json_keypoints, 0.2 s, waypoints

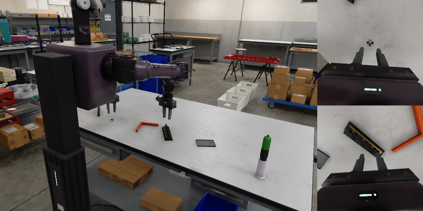R 560 -154 115, -1 0 -100, 13 99 0, 33. L 493 283 72, 0 0 -100, 91 -41 0, 36. Base. Camera -655 -864 719, 79 51 -35, 55 -84 2
{"right": {"points": [561.0, -154.1, 234.6, 556.7, -180.2, 114.6, 563.8, -127.6, 114.7]}, "left": {"points": [493.1, 283.4, 191.6, 519.0, 272.0, 71.7, 468.0, 294.8, 71.6]}, "base": [0.0, 0.0, 0.000]}

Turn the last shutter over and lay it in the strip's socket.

{"right": {"points": [560.9, -155.0, 257.7, 556.4, -181.2, 137.8, 563.5, -128.6, 137.7]}, "left": {"points": [492.9, 282.8, 214.4, 518.5, 271.5, 94.4, 467.6, 294.2, 94.3]}, "base": [0.0, 0.1, 0.000]}
